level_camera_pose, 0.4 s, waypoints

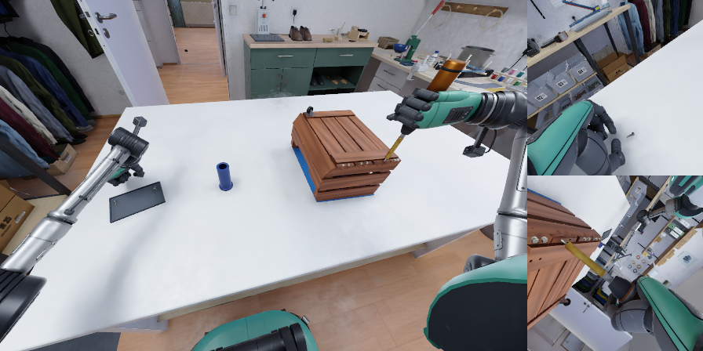R 326 189 421, -48 12 87, -86 14 -50, 0, tips 34 64 102, 20 39 66, 5 37 66, -9 34 62, -22 32 59. L -422 463 401, -1 97 22, 100 0 5, 1, tips 18 -35 106, 18 -59 108, 7 -44 74, -10 -40 66, -21 -39 59. Base. Head -14 37. Camera 1244, 3 74 68, 100 -4 0
R582547355452512587414514450000t500500500i500500500m500500500r500500500l500500500 L394616350499597522600500505001t500500500i500500500m500500500r500500500l500500500 B500500500 E500500

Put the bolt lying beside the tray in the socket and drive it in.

R581548355452512587414514450000i501507491m500510492r498510493l500510489 L394616350499598522600500505001l500500499
